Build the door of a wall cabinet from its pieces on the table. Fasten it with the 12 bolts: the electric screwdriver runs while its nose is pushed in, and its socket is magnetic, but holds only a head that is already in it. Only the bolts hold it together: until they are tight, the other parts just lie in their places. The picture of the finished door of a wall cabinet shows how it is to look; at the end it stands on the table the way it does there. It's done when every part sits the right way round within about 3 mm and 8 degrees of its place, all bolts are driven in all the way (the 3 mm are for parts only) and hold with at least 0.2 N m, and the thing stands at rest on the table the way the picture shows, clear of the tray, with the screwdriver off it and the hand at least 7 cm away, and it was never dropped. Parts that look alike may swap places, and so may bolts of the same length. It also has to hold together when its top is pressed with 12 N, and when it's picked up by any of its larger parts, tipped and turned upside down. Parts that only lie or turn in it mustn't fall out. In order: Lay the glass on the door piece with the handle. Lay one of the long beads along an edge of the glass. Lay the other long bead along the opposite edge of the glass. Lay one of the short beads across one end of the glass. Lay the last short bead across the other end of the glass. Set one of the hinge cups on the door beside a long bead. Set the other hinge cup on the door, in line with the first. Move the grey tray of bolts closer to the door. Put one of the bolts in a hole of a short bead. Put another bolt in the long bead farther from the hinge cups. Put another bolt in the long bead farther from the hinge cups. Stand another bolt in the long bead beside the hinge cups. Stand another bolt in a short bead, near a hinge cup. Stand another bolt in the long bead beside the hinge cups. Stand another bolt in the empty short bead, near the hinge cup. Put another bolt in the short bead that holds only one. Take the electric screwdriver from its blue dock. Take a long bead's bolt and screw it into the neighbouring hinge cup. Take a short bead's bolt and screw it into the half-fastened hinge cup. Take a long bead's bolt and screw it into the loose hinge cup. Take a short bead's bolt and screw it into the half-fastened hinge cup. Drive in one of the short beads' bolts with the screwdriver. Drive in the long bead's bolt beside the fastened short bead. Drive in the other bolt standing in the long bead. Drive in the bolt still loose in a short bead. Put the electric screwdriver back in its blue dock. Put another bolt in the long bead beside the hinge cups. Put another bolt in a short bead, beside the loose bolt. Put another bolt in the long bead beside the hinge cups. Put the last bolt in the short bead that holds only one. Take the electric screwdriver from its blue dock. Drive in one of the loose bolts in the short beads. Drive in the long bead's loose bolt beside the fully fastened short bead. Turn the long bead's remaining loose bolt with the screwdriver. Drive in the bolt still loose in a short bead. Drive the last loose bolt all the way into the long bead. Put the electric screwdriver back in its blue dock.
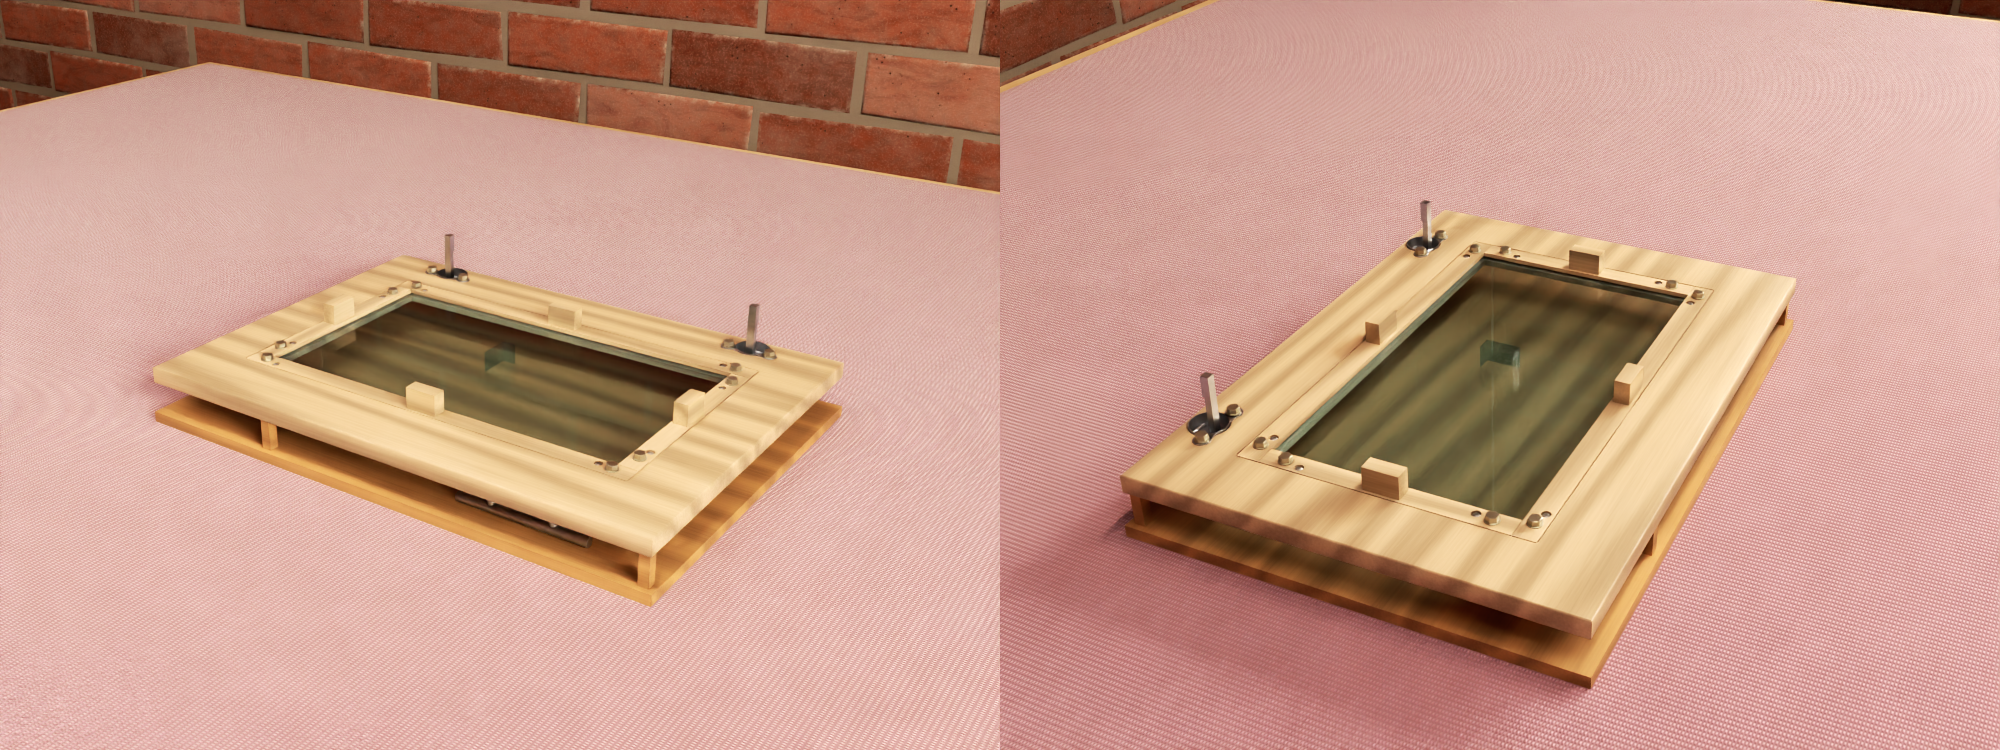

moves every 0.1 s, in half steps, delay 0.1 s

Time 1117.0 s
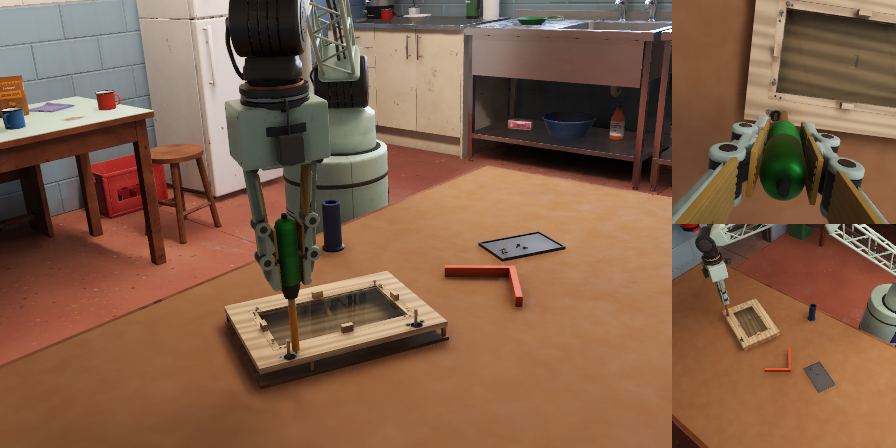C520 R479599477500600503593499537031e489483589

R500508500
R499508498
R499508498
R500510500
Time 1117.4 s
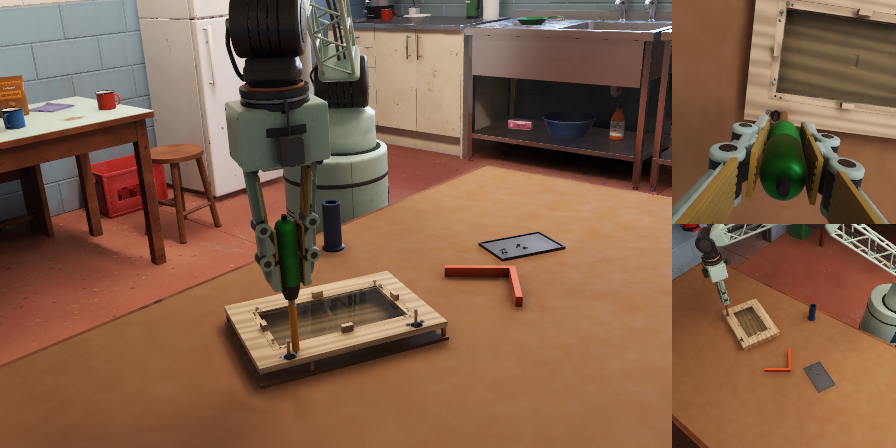C520 R479600477500600503593498537031e489484588

hold
R500506500
hold
R500508500
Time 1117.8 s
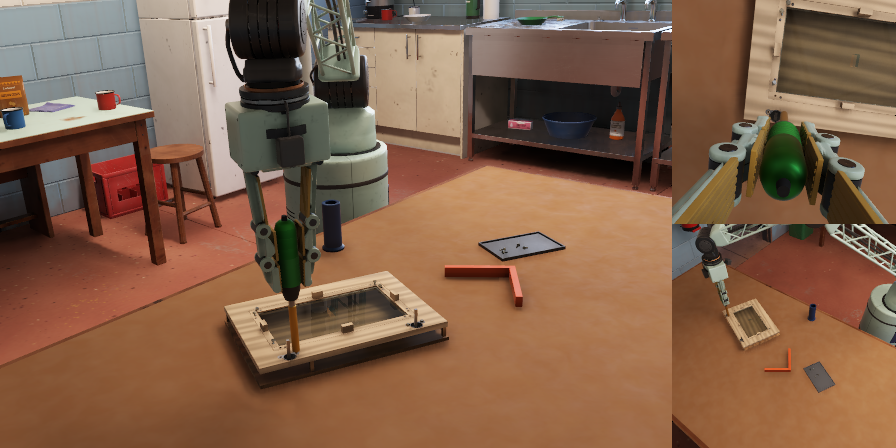C520 R479600477500600503593498537031e489484589

hold
hold
R500508500
R499508498
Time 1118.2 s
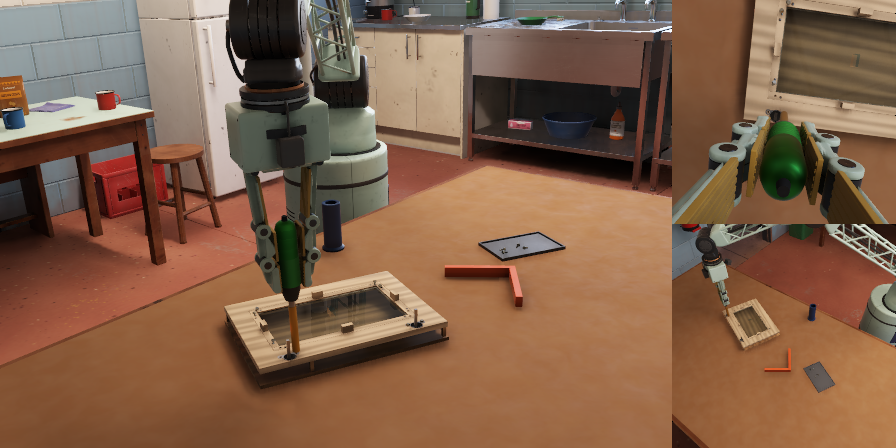C520 R479600477500600503593499537031e489484589

R500508500
R500510500
hold
hold
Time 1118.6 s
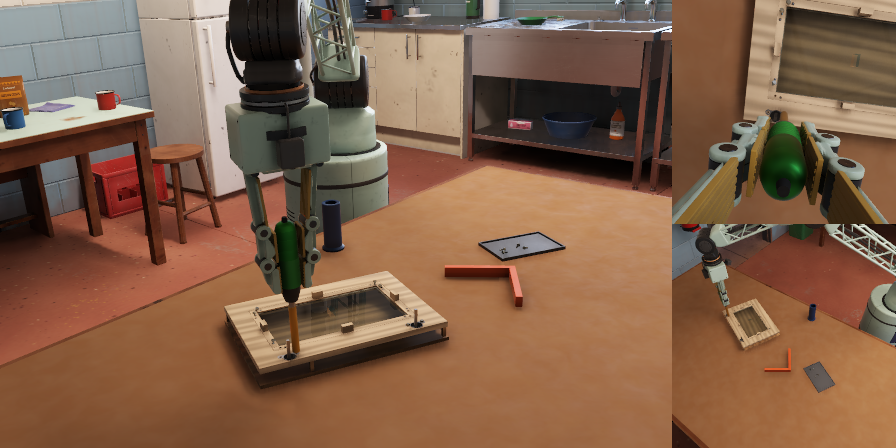C520 R479600477500600503593499537031e489484589

hold
hold
hold
R502510499
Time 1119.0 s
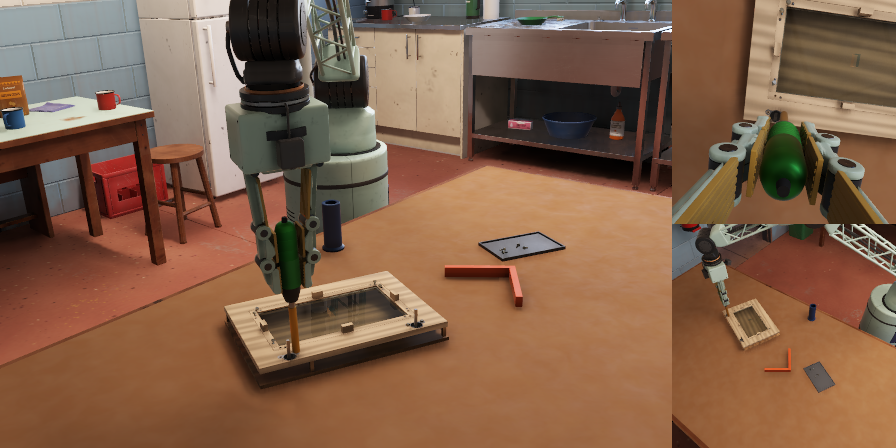C520 R479600477500600503593499537031e489484589

hold
hold
R501510502
hold
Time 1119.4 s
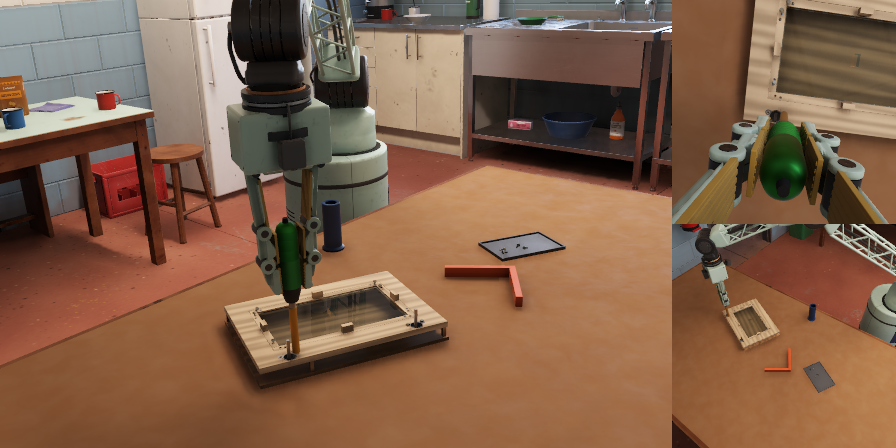C520 R479601477500600503593499537031e490484588

hold
R499508498
hold
hold
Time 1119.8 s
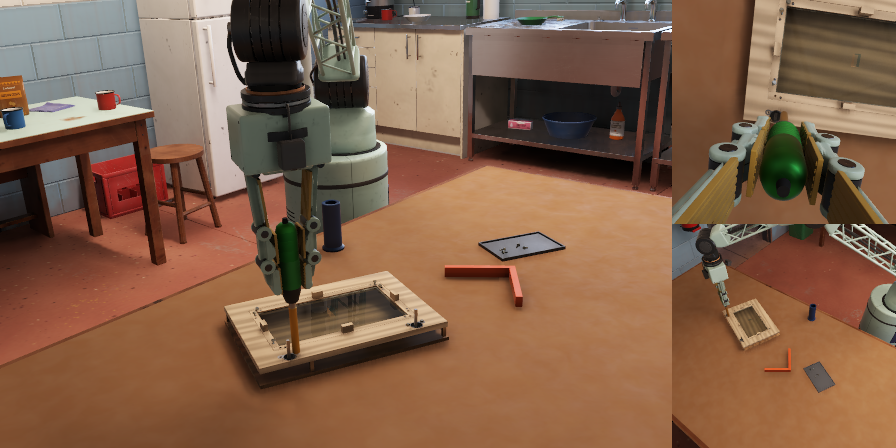C520 R479601477500600503593499537031e490484589

hold
hold
R500508500
hold
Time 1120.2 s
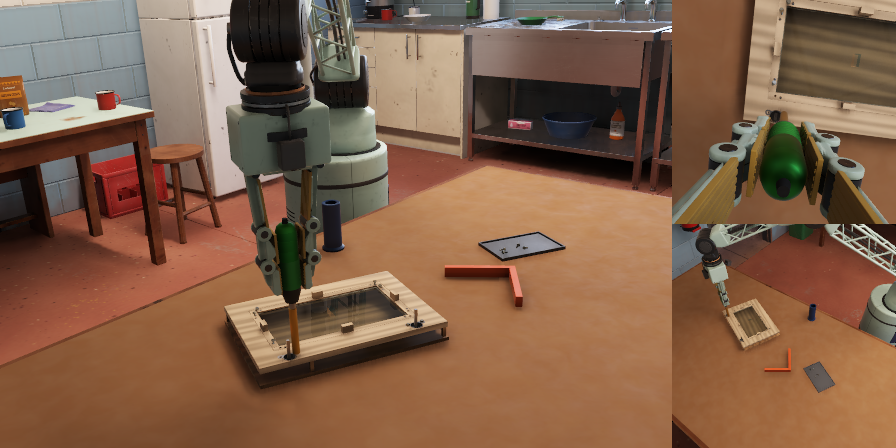C520 R479601477500600503593499537031e490484588

hold
hold
hold
hold
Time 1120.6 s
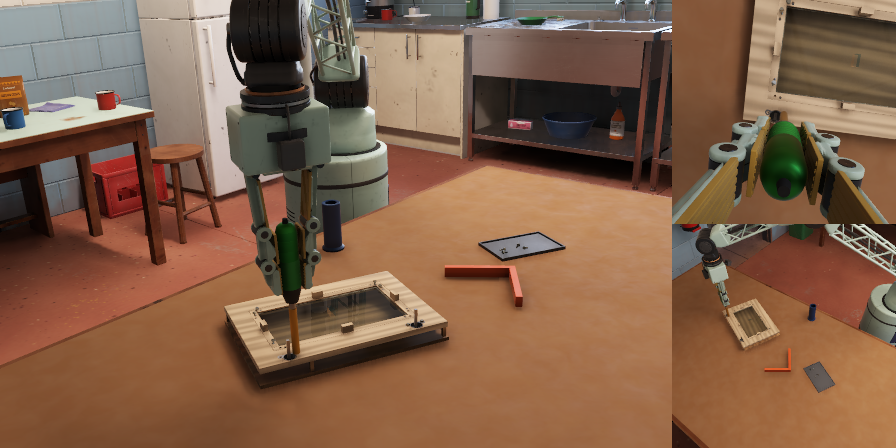C520 R479601477500600503593499537031e490484588

hold
hold
hold
hold
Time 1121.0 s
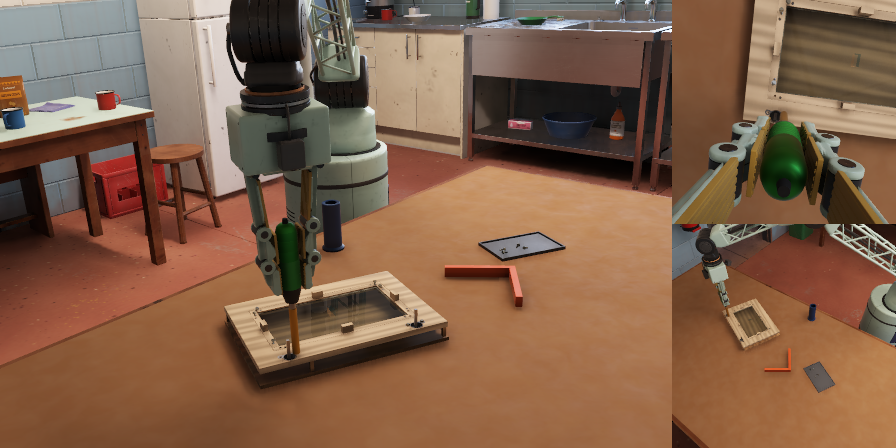C520 R479601477500600503593499537031e490484588

hold
hold
hold
hold
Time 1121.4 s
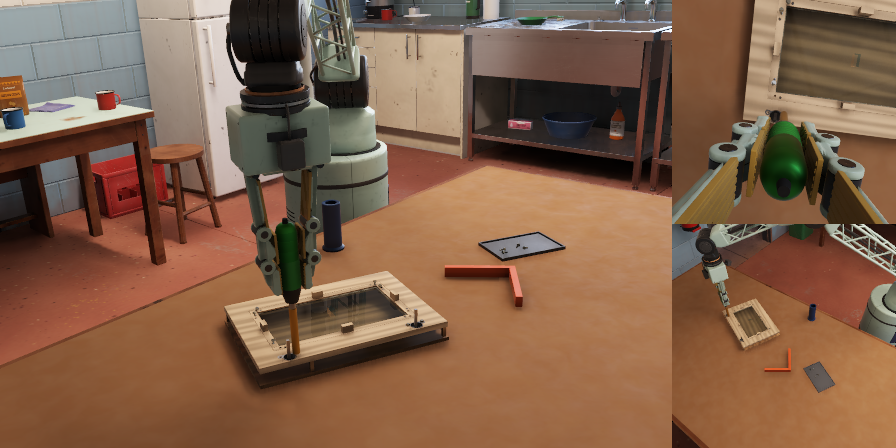C520 R479601477500600503593499537031e490484588

hold
hold
hold
R500502500
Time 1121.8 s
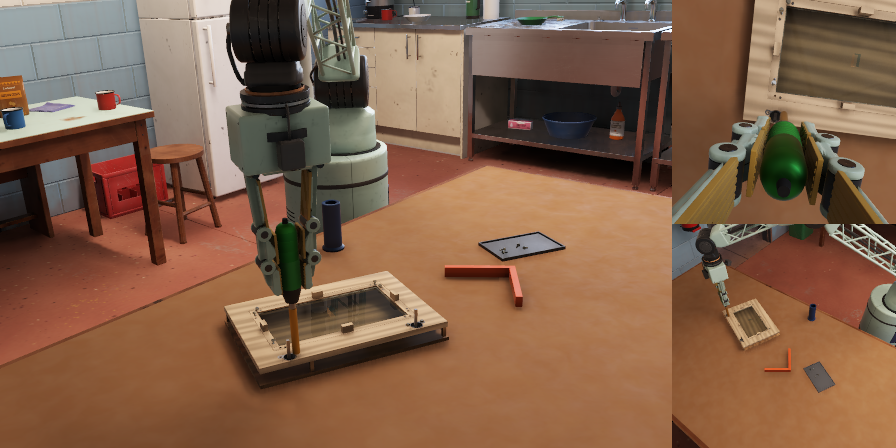C520 R479601477500600503593499537031e490484588

R501496502
R501494502
R499494502
hold
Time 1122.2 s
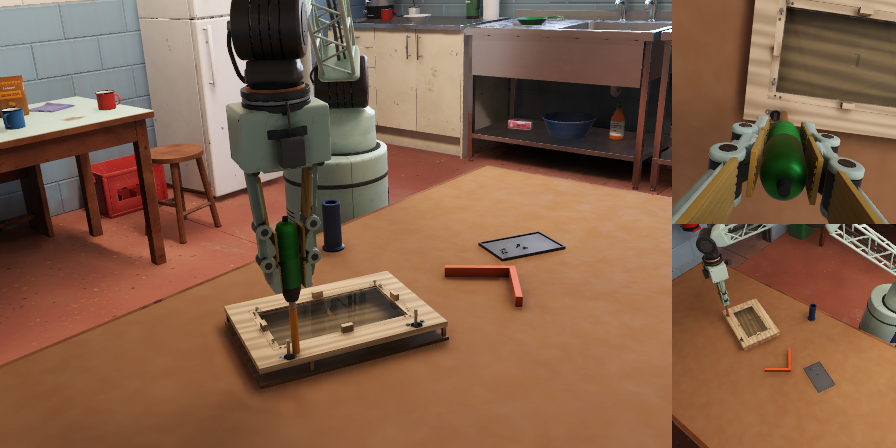C520 R479600477500600502593499537031e490483589

R502494499
R502494499
hold
R498496499
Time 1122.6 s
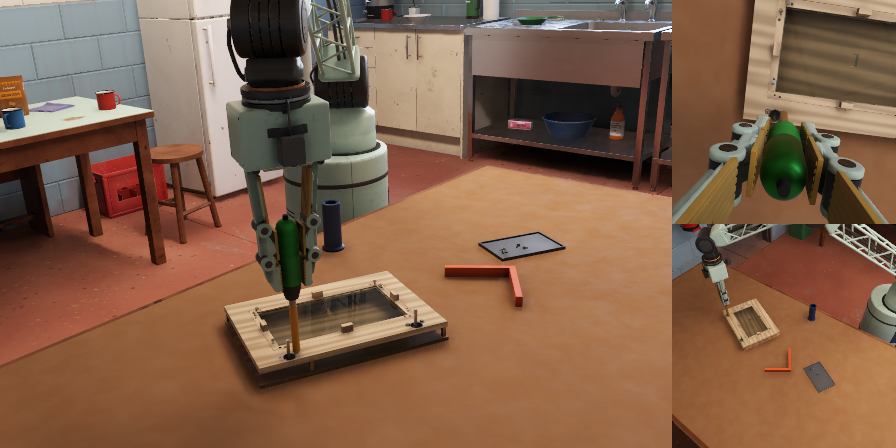C520 R479600477500600503593499537031e490483589

R498496499
R498496501
R500496500
R500494500
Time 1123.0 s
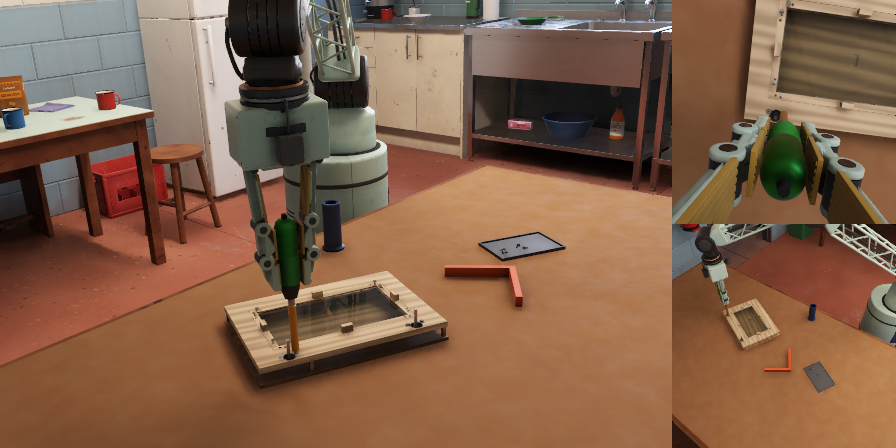C520 R479599477500600503593499537031e489483589

hold
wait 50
R502496499
R502490501
R502478499
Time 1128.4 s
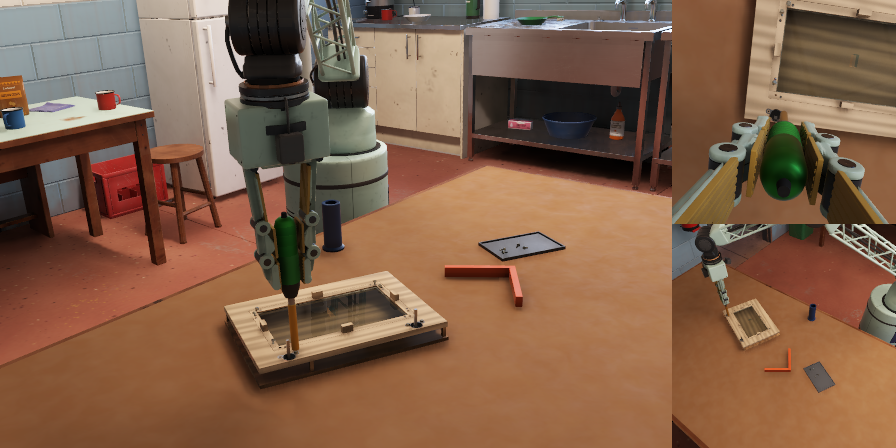C520 R479598477500600503593499537031e490483589

R500466500
R496464507496500499500
R493472519492500500500
R487488533484500503500
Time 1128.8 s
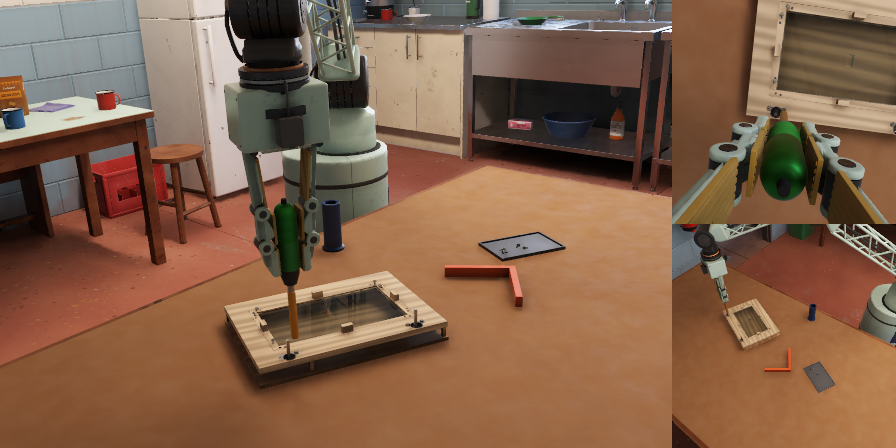C520 R479593477500600502593499537031e490480591

R482502545478500504500
R478508554474500503500
R479510556474500503500
R484512546480500504500
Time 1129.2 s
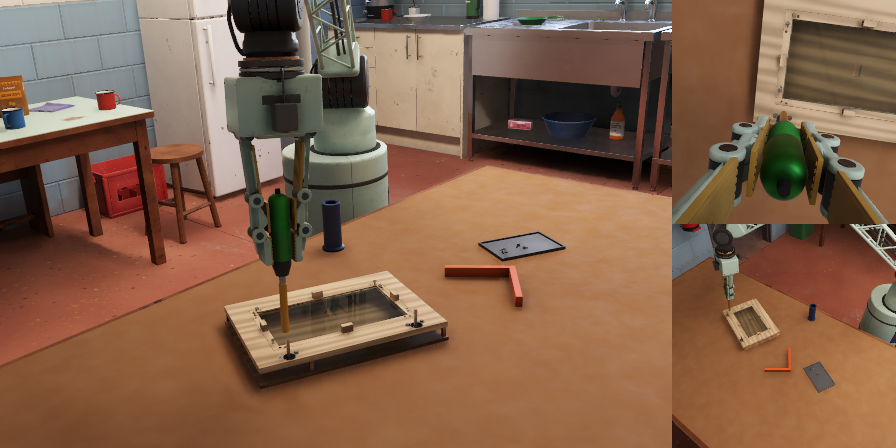C520 R476593486498599486593507536031e489462606

R492512529490500503500
R498508513498500501500
R499504502
hold
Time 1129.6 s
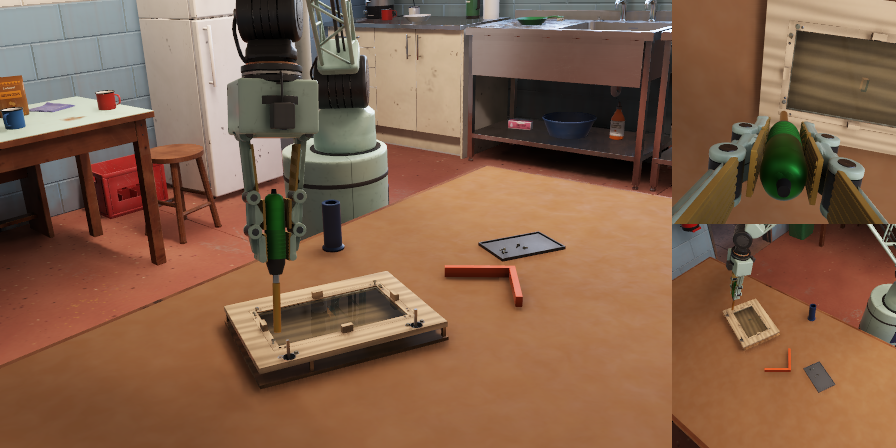C520 R473596493497597475593512535031e489454615

hold
hold
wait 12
R498500501
R495502506
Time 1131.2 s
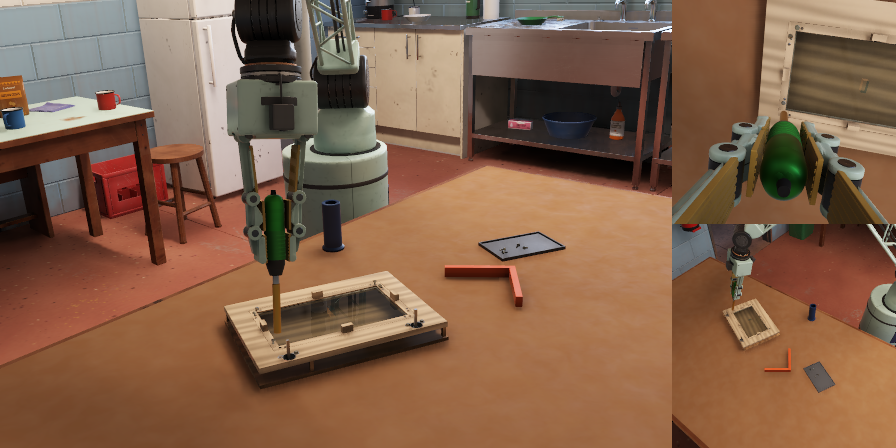C520 R473596492497597475593512535031e489454615

R492506509
R491508513
R491508513
R494504508
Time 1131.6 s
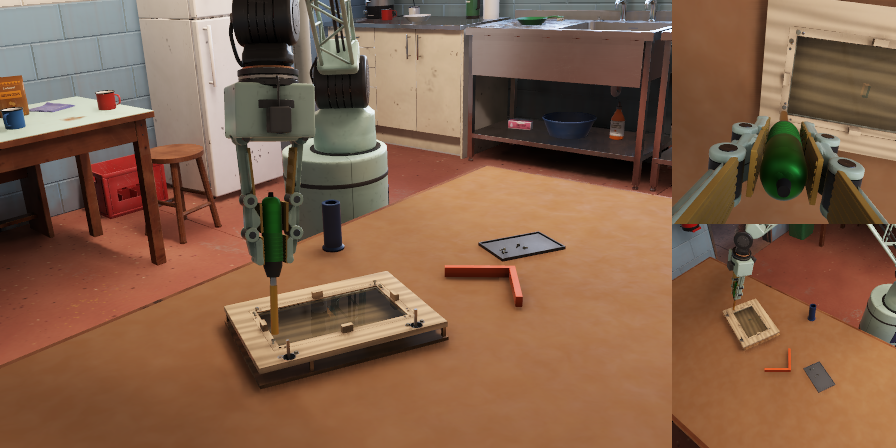C520 R472598494497597475593512535031e487453616

R497502503
R500504500
R499504498
R501504498
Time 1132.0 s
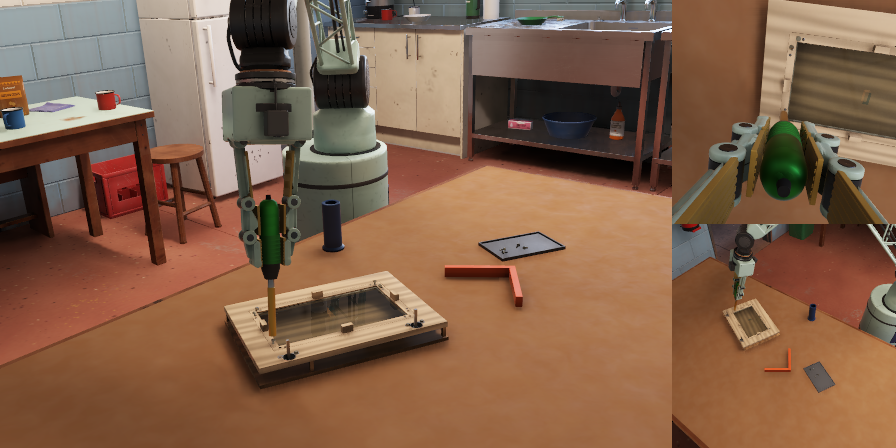C520 R471599495497597475593512535031e487453615

R500504500
R500504500
hold
hold
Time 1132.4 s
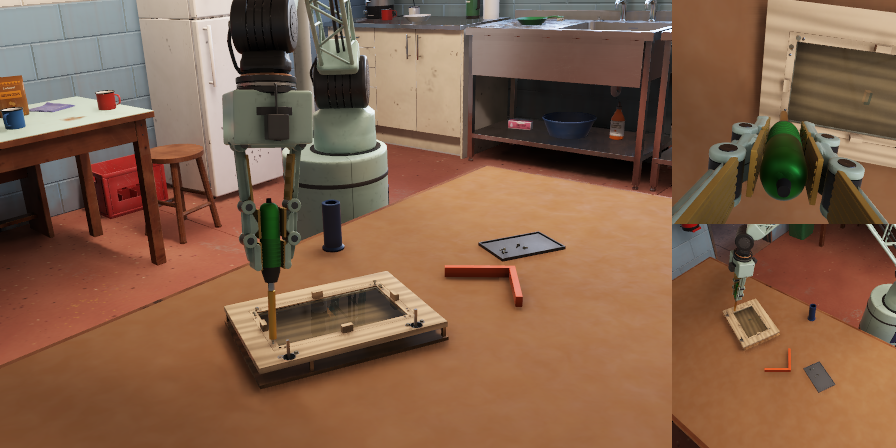C520 R471600495497597475593512535031e487454615

hold
hold
hold
hold
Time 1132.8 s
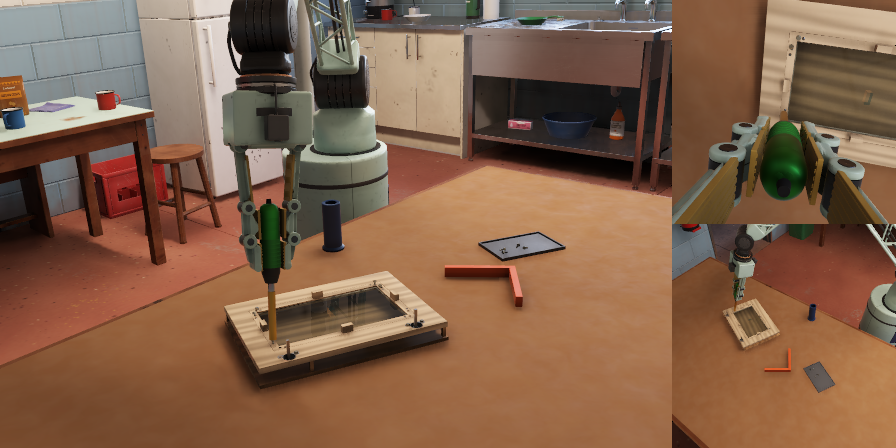C520 R471600495497597475593512535031e487454615

hold
R500500500
R501502502
hold
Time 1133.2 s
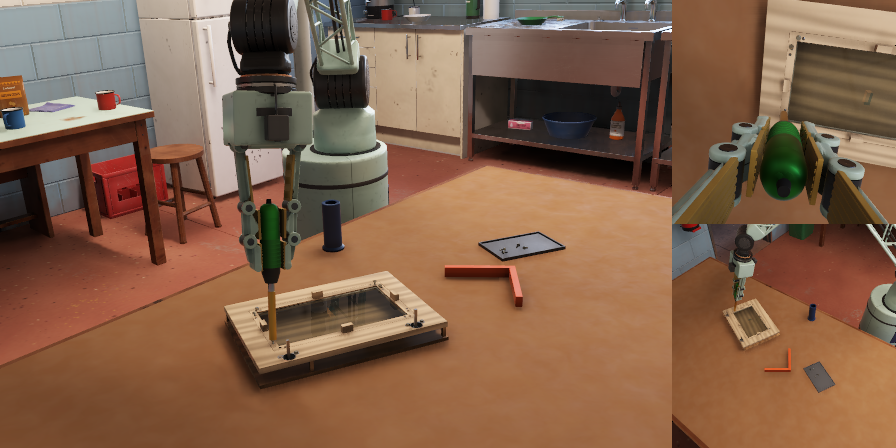C520 R471600495497597475593512535031e487454614

R501502502
R499500504
R501500504
R500500500
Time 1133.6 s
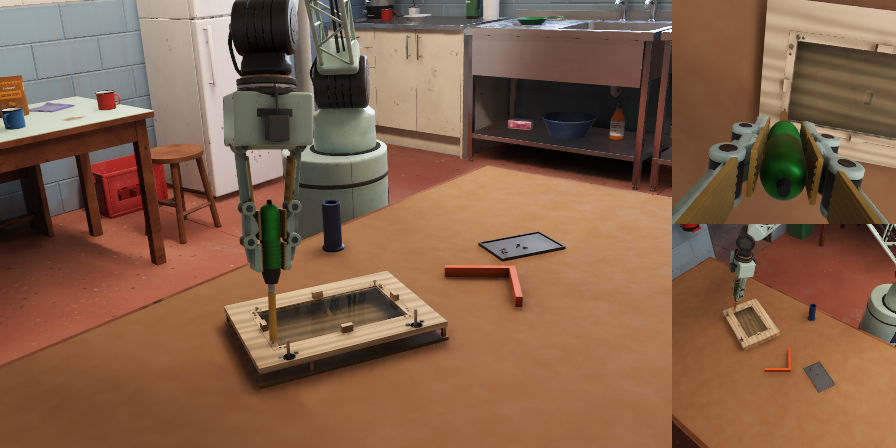C520 R471601495497597474593512535031e487454615

R499500496
hold
R498502499
hold
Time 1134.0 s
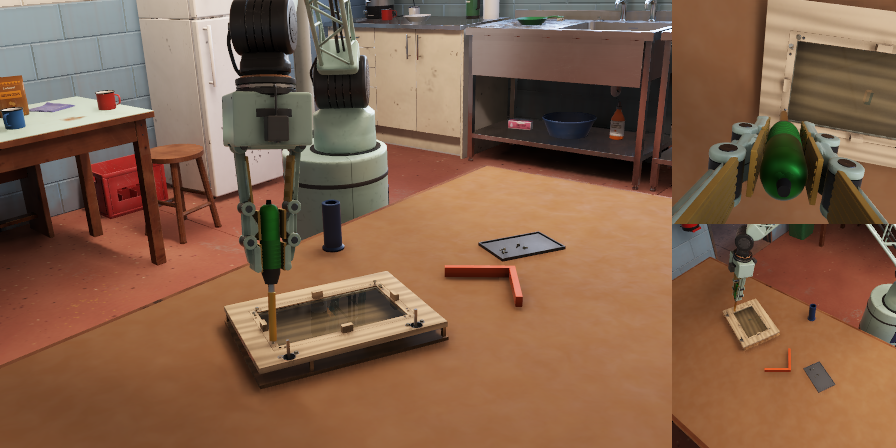C520 R471601495497597475593512536031e487454614

hold
hold
hold
hold
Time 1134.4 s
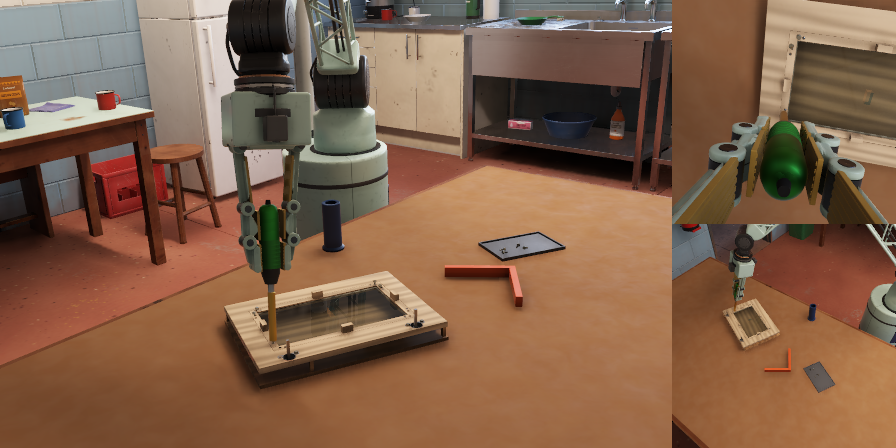C520 R471601495498597475593511535031e487454614

hold
hold
R500500500
R500496500
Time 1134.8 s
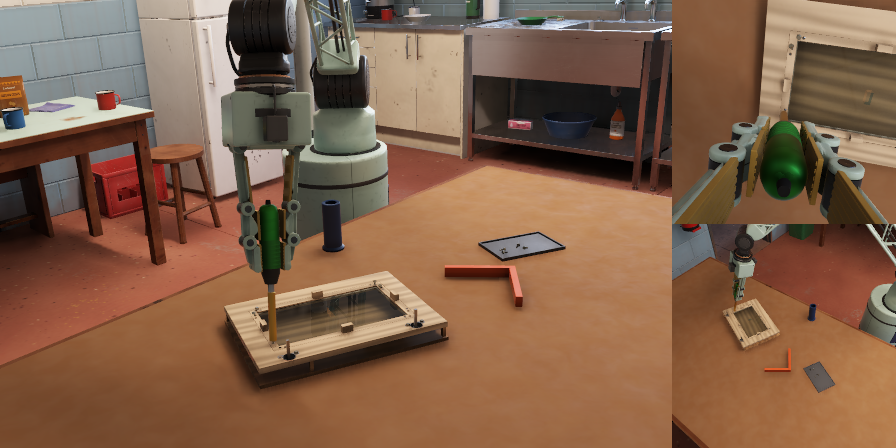C520 R471601495498597475593511536031e487454614

R501492502
R501486502
R501476504501500502500
R502470499502500501500
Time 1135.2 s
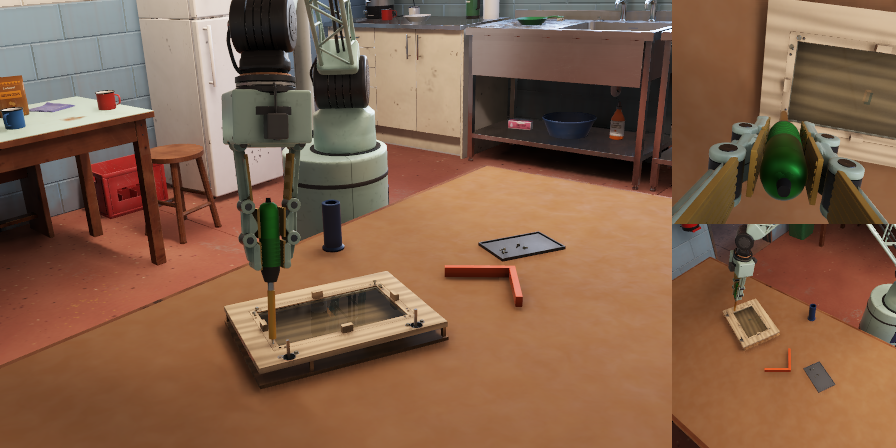C520 R471600495497597475593512535031e487454615

R504470484508500500500
R504474463514500498500
R506484442518500497500
R506490429520500496500
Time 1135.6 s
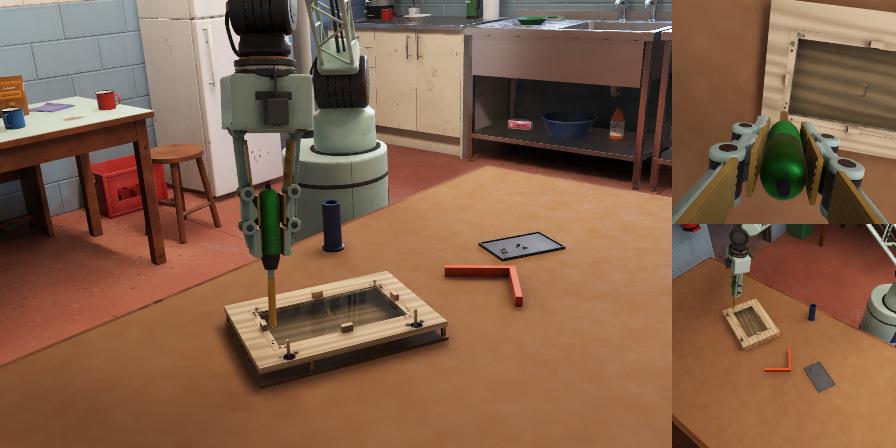C520 R472593492497598481593510536031e488456612

R508494429520500496500
R508496435516500497500
R509500445512500499500
R508508456510500499500
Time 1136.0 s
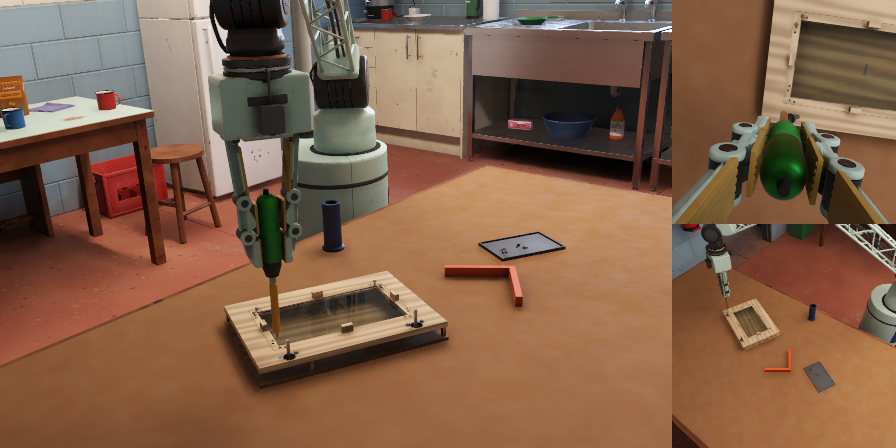C520 R473591476500600499593501537031e487481591

R504516472506500498500
R500522487
R499516498
hold
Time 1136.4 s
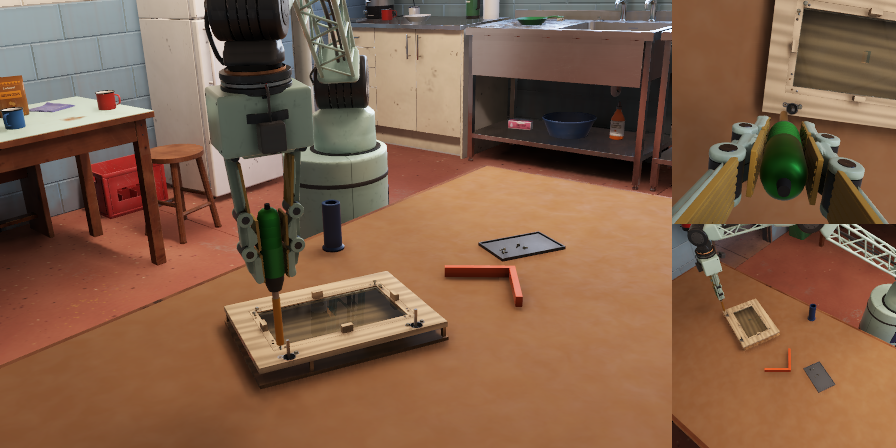C520 R474595471501600504593498537031e487490585

hold
hold
hold
hold
hold
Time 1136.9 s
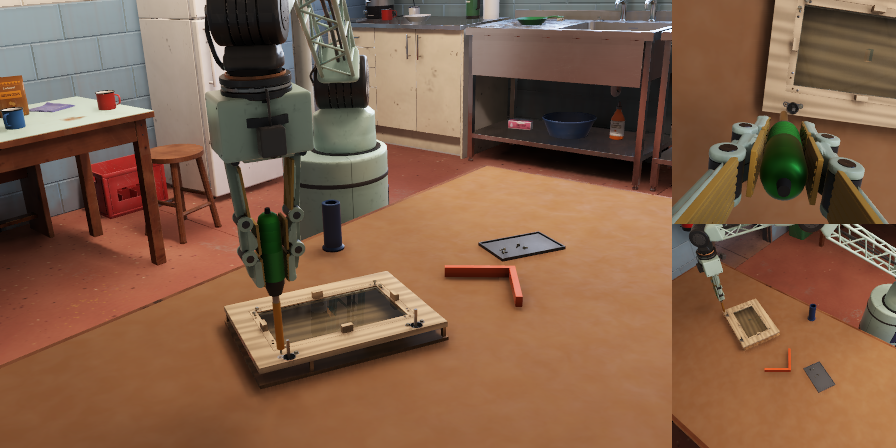C520 R474595471501600503593498537031e487489586

hold
hold
hold
hold
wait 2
